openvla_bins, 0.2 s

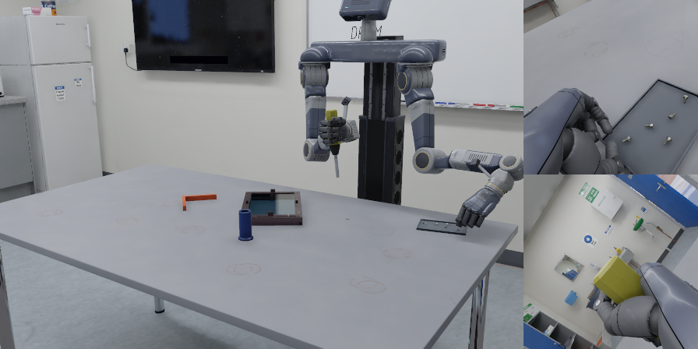R 239 -145 1640, 24 9 -97, -97 0 -24, 0, tips 36 63 103, 20 35 71, 6 34 71, -9 29 68, -21 28 67. L 627 163 1683, -22 86 46, 77 -14 62, 2, tips 18 -35 107, 18 -59 108, 6 -43 74, -10 -40 66, -21 -39 60. Base. Camera 602, -2 -97 -24

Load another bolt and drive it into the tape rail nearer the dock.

128 128 128 128 128 128 0 128 128 128 128 128 128 128 128 128 128 128 128 128 128 128 122 133 135 129 138 131 5 128 128 128 128 128 128 128 128 128 128 128 128 128 128 128 128 128 128
